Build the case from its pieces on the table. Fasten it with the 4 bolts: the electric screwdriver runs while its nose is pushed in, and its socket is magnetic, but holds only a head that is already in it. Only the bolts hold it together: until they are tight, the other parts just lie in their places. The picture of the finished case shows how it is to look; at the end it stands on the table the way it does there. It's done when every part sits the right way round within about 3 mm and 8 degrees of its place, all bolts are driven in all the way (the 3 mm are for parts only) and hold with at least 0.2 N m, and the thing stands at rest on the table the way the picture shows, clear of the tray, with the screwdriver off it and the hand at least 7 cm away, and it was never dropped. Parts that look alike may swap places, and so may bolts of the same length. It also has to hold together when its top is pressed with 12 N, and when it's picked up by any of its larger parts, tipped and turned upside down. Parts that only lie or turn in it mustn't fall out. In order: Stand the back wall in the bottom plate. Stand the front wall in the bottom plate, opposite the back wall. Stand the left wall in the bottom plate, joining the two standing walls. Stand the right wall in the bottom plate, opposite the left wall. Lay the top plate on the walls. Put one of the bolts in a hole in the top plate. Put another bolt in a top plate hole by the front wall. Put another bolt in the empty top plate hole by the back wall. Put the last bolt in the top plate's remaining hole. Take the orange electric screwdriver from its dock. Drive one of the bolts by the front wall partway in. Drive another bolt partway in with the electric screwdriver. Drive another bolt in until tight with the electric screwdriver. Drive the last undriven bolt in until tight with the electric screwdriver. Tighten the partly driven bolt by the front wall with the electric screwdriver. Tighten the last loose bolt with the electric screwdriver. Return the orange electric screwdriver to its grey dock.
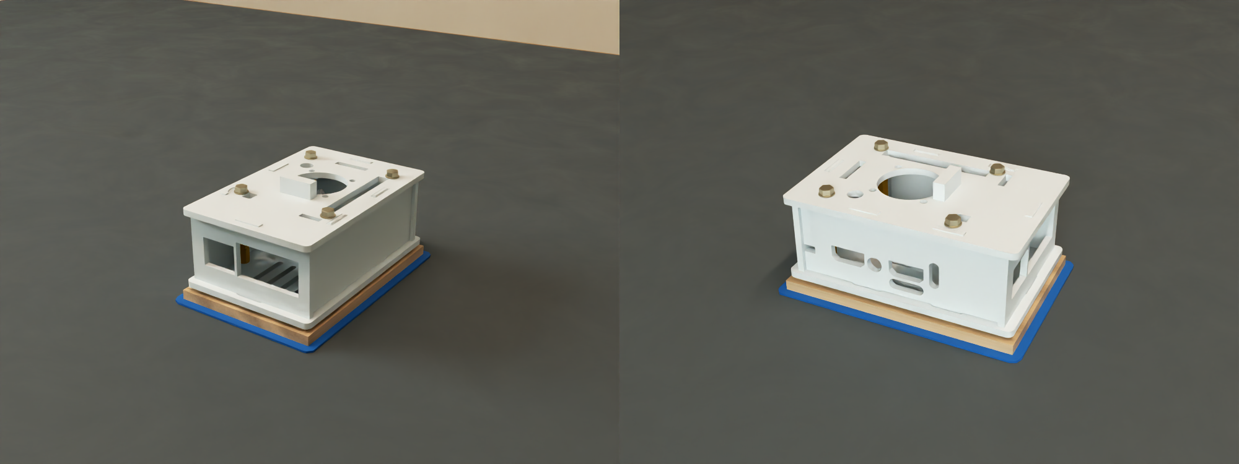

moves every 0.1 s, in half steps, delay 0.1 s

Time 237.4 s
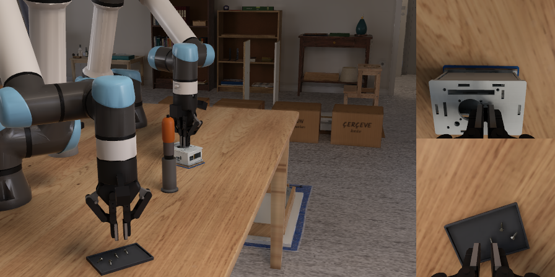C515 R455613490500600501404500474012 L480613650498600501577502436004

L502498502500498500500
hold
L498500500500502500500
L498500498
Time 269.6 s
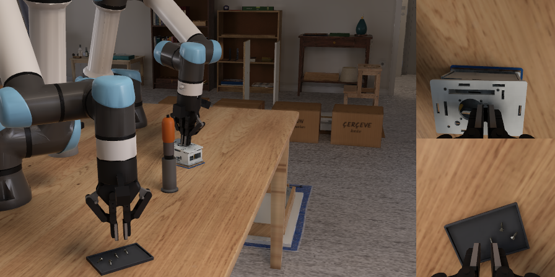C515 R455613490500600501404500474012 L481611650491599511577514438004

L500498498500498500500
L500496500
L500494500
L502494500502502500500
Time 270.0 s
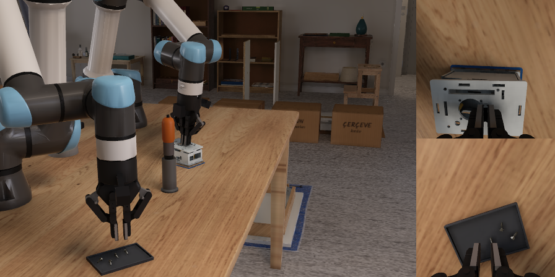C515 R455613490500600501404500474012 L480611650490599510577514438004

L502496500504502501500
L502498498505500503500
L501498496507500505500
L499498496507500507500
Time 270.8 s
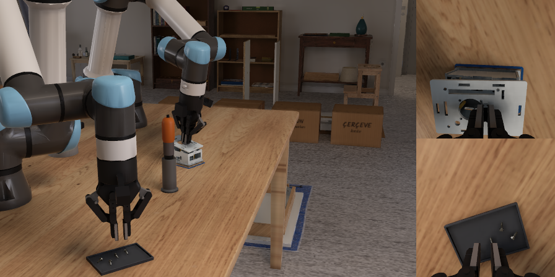C515 R455613490500600501404500474012 L481610649486598517576521438004

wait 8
L500502500
L500506500
L500506500
L500506500
L500506500
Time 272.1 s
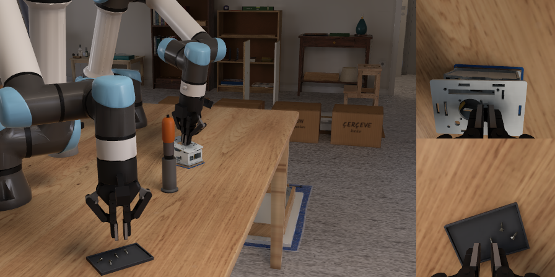C515 R455613490500600501404500474012 L481611649486598517576521438004

L500506500
L498504500
L496504503
L497504505
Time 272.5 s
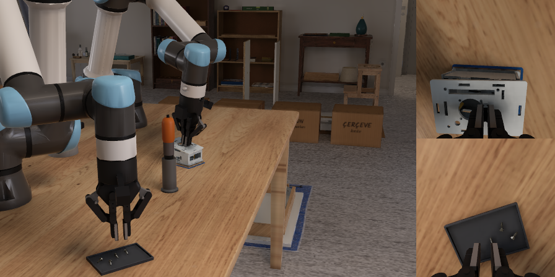C515 R455613490500600501404500474012 L481611649487598517576521438004

L497502505500500502500
L496502503
hold
hold
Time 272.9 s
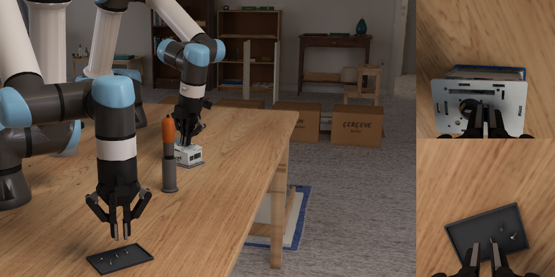C515 R455613490500600501404500474012 L480611649486598517576521438004

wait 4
L500502500500500500500
L500504500498500498500
L500504500497500496500
L500504500497500496500
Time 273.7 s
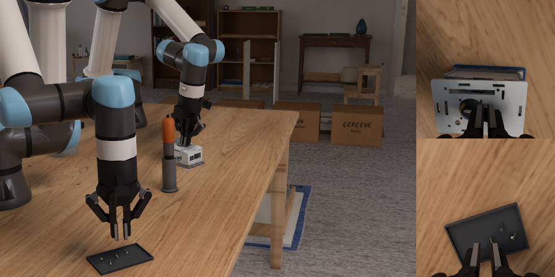C515 R455613490500600501404500474012 L480612649488598515576519438004

L500504500497500496500
L500504500497500496500
L502504502498500498500
hold
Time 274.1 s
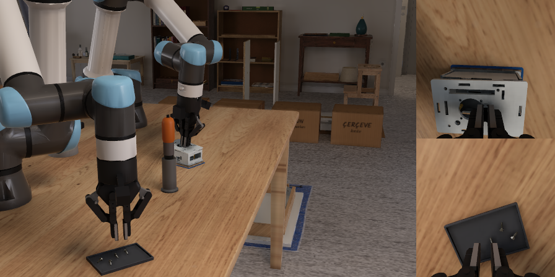C515 R455613490500600501404500474012 L480612649490599513576516438004

L503504504
L503504506
L501504506500500500500
hold
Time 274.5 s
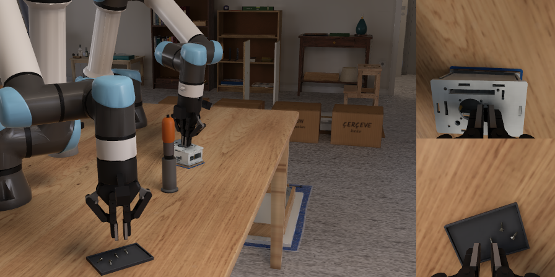C515 R455613490500600501404500474012 L481612650490599512576515437004

L499502504500500500500
hold
hold
hold
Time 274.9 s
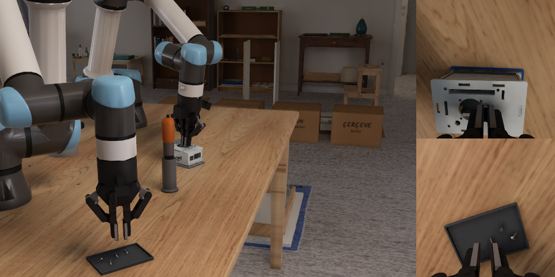C515 R455613490500600501404500474012 L480612650490599511576515437004

hold
hold
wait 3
L504502499
L504504499500500502500
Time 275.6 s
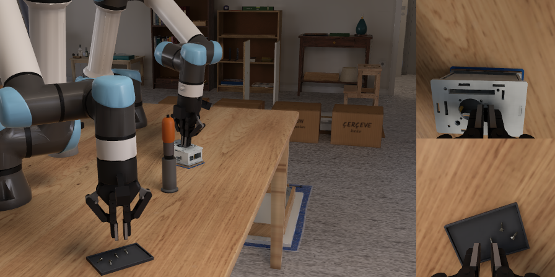C515 R455613490500600501404500474012 L481612650490599512576515437004

L504504499498500500500
L502504500496498499500
hold
L500504498
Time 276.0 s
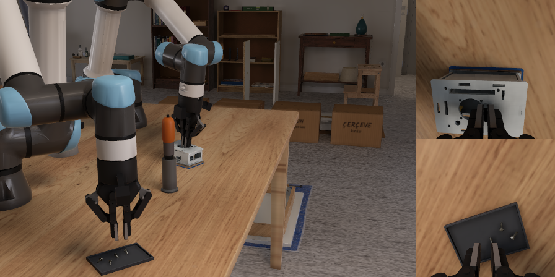C515 R455613490500600501404500474012 L481613650489599509576514437004

L499504496500500500500
hold
L496502501498500500500
L495504505496500499500
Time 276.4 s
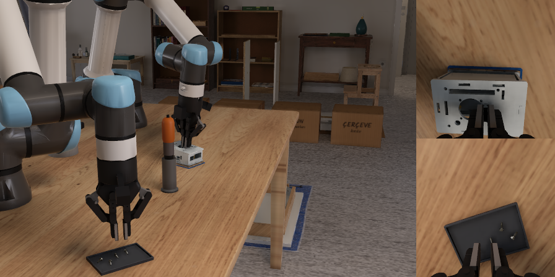C515 R455613490500600501404500474012 L481613650489599509576514437004

L497504505493500497500
L499506504493500497500
L501506504493500495500
L500506502495500493500
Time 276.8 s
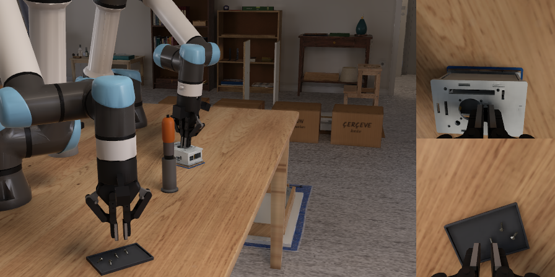C515 R455613490500600501404500474012 L480613650492600504577509436004

L500506500497500494500
L502506500
L502504498
hold
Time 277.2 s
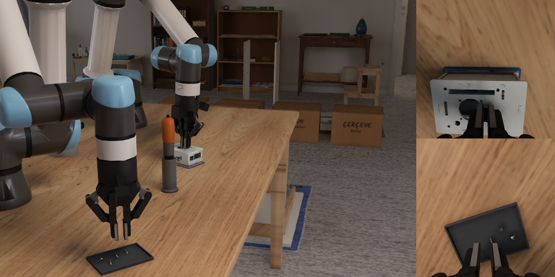C515 R455613490500600501404500474012 L480613650495600502577506436004

L502504500
L500504500
hold
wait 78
L500504500500500500514
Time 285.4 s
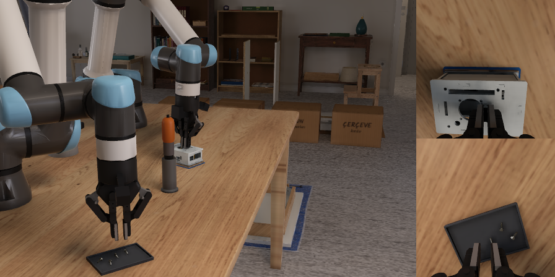C515 R455613490500600501404500474012 L480613650495600502577505436004

L500504500500500500512
hold
hold
R500502500500498500500
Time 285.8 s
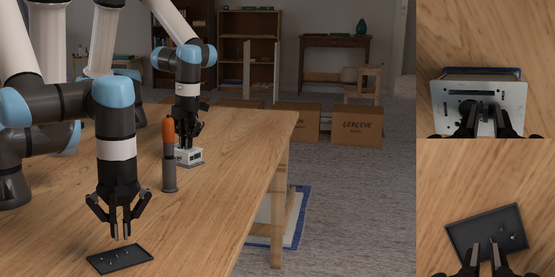C515 R455613490500600501404500474012 L480614650495600502577505436017

R497504505500494500500 L500498500
R491508509500486500500 L500492498
R488512514500478500500 L500482498
R486518516500470500500 L500472498
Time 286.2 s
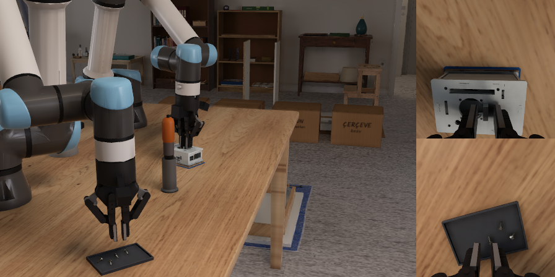C515 R454614492500600501406500466012 L480613650495600502577505436018

R485520518500468500500 L502462500
R485518518500472500500 L502458500
R490512514500480500500 L500456500
R493508507500488500500 L500460500
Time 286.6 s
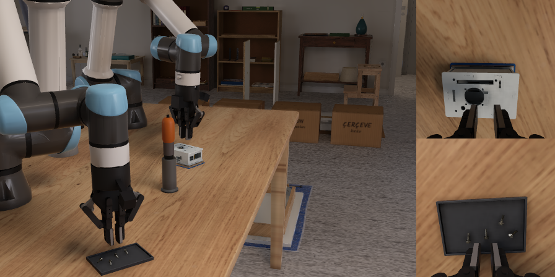C515 R451618496500600501416501446012 L480603650495600502577505436018

R496502503500494500500 L500470500
R500500500 L500482500
L500492500
hold
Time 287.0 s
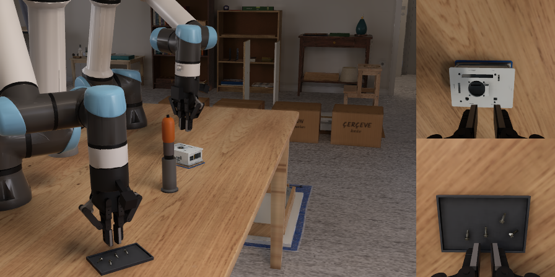C515 R450619496500600501418501443012 L480599650495600502577505436018

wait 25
R500502500
R500506500500502500500
R500512500
R500518500500504500500
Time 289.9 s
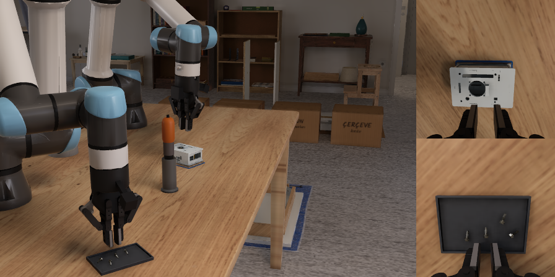C515 R450620496500600501417501444012 L480599650495600502577505436018

R500520500
R500520500500502500500
R498518500500502500500
R500512500
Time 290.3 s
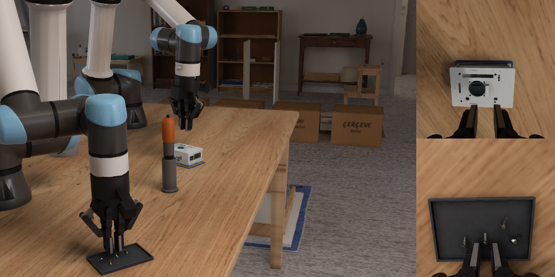C515 R450624496500600501416501446012 L480599650495600502577505436018

R500506500
hold
R500502500
hold
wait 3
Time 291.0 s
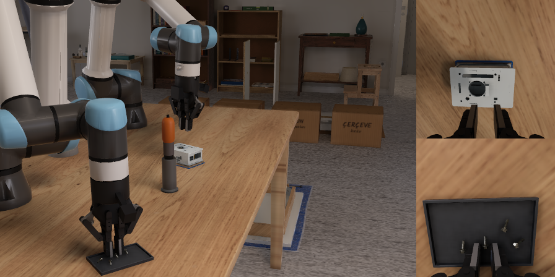C515 R450625496500600501416501446012 L480599650495600502577505436018

R500502500500500500494
hold
hold
hold
R500502500500500500497
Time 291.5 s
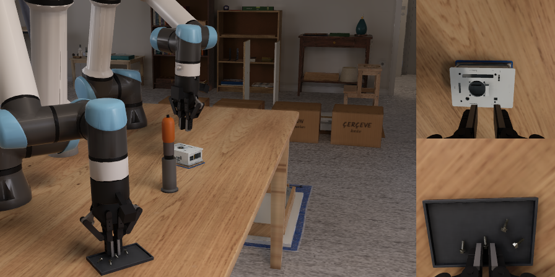C515 R450625496500600501416501446006 L480599650495600502577505436018

R500502500500500500504
hold
hold
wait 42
R500498500 L503498506
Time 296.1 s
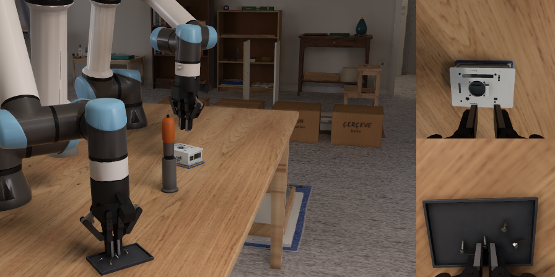C515 R450625496500600501416501446006 L480599650495600502577505436018

R500492500 L507496517
R505484503 L511494533500502500500
R510476511500498502500 L517492550500502498500
R522474523503496506500 L524490567500502498500
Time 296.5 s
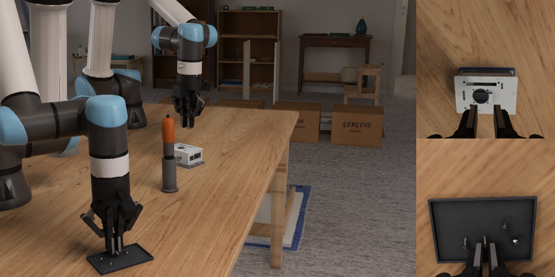C515 R451623496500600501416500446006 L482598656495600502576505436018

R536476539506496511500 L528488583500504498500
R551482555506494515500 L530486593500504498500
R558488566506490515500 L530486593500504498500
R566492575509490517500 L530486593499504496500
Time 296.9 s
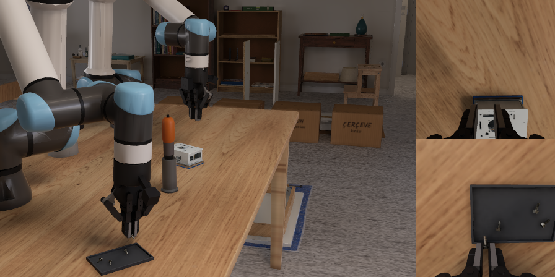C515 R461618508489599504419494442006 L489595676497600501574503433018

R569488581509490519500 L530486593499504496500
R569488583511490519500 L530486593
R569490583511490517500 L530486593502504498500
R567492583511490517500 L529486587
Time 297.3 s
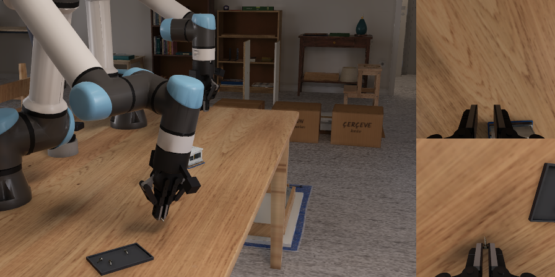C515 R474616523477597509424487436006 L495592694499600500573501432018

R565492581511490517500 L525488575500502498500
R555494583513492518500 L519490558500502498500
R546494592515490518500 L514494540502502498500
R534492596515490518500 L507498523
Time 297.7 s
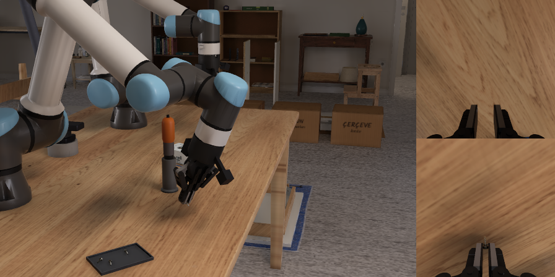C515 R488614545461591514433483428006 L500590710501600499571499430018

R527488599513490520500 L503498510
R519488602515490520500
R515488603515492520500
R516488607517492522500
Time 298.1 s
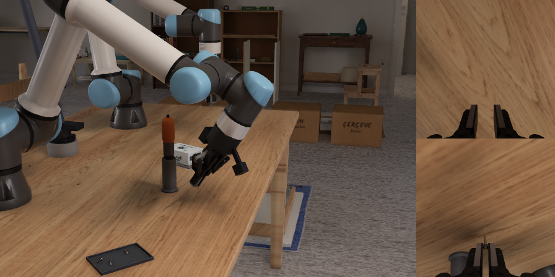C515 R492611567447583519441480421006 L500589711501600500571499430018

R519488604517492520500
R519488604517492520500
R520488606517492520500
R518488607517492520500
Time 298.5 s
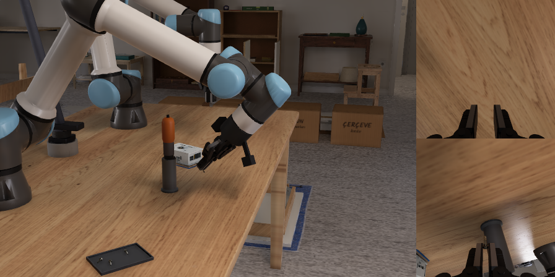C515 R496608590434572523450481415006 L500589711501600500571500430018

R511488603519494519500
R501490601519494519500
R491490600517494520500
R478490600517496518500
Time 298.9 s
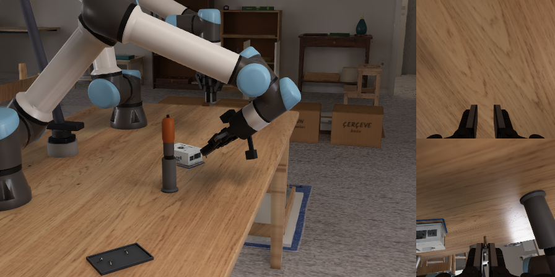C515 R496605613424559527458485411006 L500589711501600500571500430018

R468490598517496518500
R462490599517496518500
R462490599516496516500
R462492599518498515500
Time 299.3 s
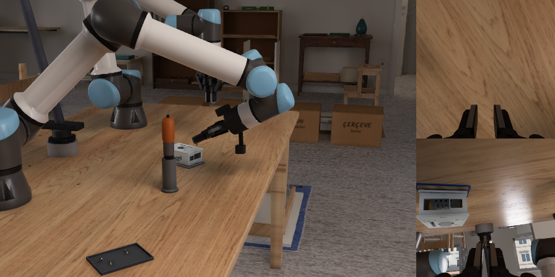C515 R488603634416546529463490408006 L500589711501600500571500430018

R460490597518498515500
R463492592516498516500
R470500585514498514500
R478512568512498512500
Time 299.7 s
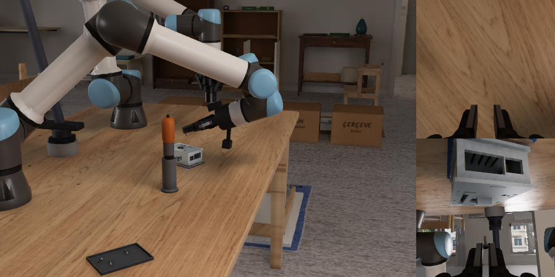C515 R480601655411533531466497406006 L500589711501600500571500430018

R483520549509500509500
R490526528
R498530510502502502500
R502528502
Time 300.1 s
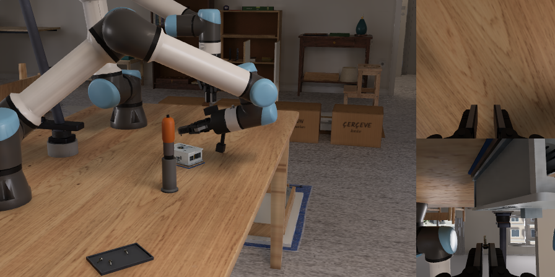C515 R478607662409528532466499406006 L500589711501600500571500430018

R502520500
R500512500
hold
hold
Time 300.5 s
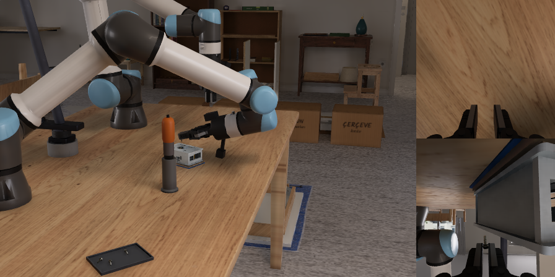C515 R478610662410527533466499406006 L500589711501600500571500430018

hold
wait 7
R498504500
R496506501
R496506501
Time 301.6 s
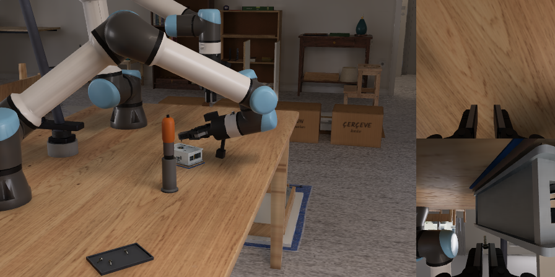C515 R478610662410528533466499406006 L500589711501600500571500430018

R498504500
hold
R500502500
hold
